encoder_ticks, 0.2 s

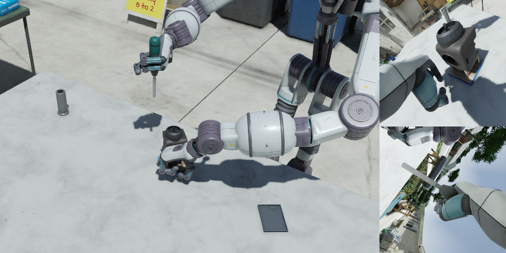R joints 32 45 -36 117 -9 -26 -30, 749 -196 379, 97 -25 0, 25 97 3, 0, tips 48 75 129, 30 48 84, 7 48 83. L joints 58 29 -70 75 69 -45 -19, 730 28 29, 0 0 -100, -55 84 0, 9, tips 24 -37 133, 26 -79 135, 9 -54 93. Torso joints 564. Base. Camera 1482 913 1112, -54 -59 -60, -76 64 5
2415,2566,1643,3376,1941,1753,1706,0,48,75,129,30,48,84,7,48,83,2709,2373,1251,2904,2830,1540,1829,9,24,-37,133,26,-79,135,9,-54,93,564,0,0,2048

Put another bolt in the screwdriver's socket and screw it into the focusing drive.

2419,2569,1640,3378,1949,1748,1707,0,47,79,127,31,55,73,7,56,73,2706,2375,1251,2912,2810,1543,1860,6,24,-40,133,26,-76,135,9,-54,93,564,0,0,2048
